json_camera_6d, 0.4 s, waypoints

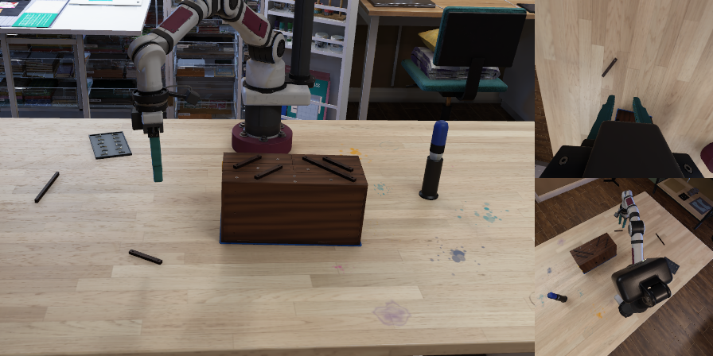R -224 -13 1345, 2 91 41, -16 -41 90, 33. Camera 808, 4 -88 -48
{"arm": {"position": [-0.224, -0.013, 1.345], "rotation": [-0.987, 0.080, -0.137, -0.158, -0.406, 0.900], "gripper": 0.033}}

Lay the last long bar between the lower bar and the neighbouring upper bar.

{"arm": {"position": [-0.313, -0.003, 1.386], "rotation": [-0.949, -0.122, 0.289, 0.314, -0.368, 0.875], "gripper": 0.033}}
